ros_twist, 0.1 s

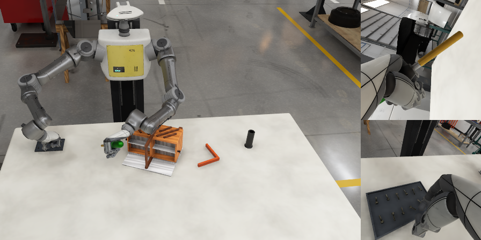R 560 -434 26, -11 -18 -98, -63 77 -8, 1, tips 18 38 122, 19 63 124, 7 47 80, -11 43 71. L 851 -96 180, 67 -14 -73, -21 91 -36, 0, tips 22 -64 115, 22 -41 73, 6 -40 74, -10 -36 68. Base. Camera 2077 -5 1333, -78 15 -60, 15 99 5

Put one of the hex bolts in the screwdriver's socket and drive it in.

right_twist: {linear: {x: -0.057, y: -0.004, z: -0.031}, angular: {x: -0.04, y: -0.03, z: 0.36}}
right_gripper: {position: 0.000}
right_thumb: {thumb_x: 0.000, thumb_y: 0.000, thumb_z: 0.000}
right_index: {index_x: 0.000, index_y: 0.000, index_z: 0.000}
right_middle: {middle_x: 0.000, middle_y: 0.000, middle_z: 0.000}
right_ring: {ring_x: 0.000, ring_y: 0.000, ring_z: 0.000}
left_twist: {linear: {x: 0.000, y: 0.000, z: 0.000}, angular: {x: 0.00, y: 0.00, z: 0.00}}
left_gripper: {position: 0.000}
left_thumb: {thumb_x: 0.000, thumb_y: 0.000, thumb_z: 0.000}
left_index: {index_x: 0.000, index_y: 0.000, index_z: 0.000}
left_middle: {middle_x: 0.000, middle_y: 0.000, middle_z: 0.000}
left_ring: {ring_x: 0.000, ring_y: 0.000, ring_z: 0.000}
cmd_vel: {linear: {x: 0.000, y: 0.000}, angular: {z: 0.00}}
